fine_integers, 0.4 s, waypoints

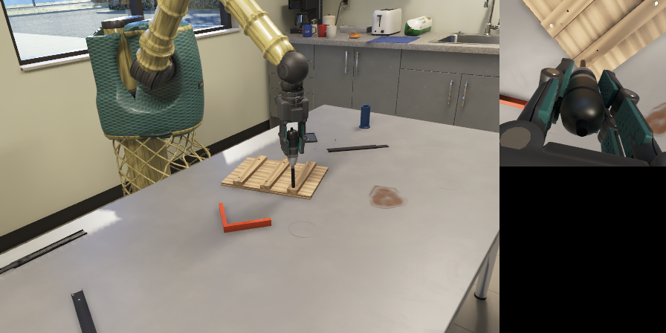R 693 -623 924, -2 4 -100, 93 38 -1, 33. Base. Camera 831 -1718 1374, -22 88 -42, 98 21 -6
69311,-62288,92408,-17311,-25736,-256,3272,0,0,0

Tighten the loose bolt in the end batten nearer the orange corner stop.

69264,-62341,92196,-17420,-25555,-219,2322,7,2,5
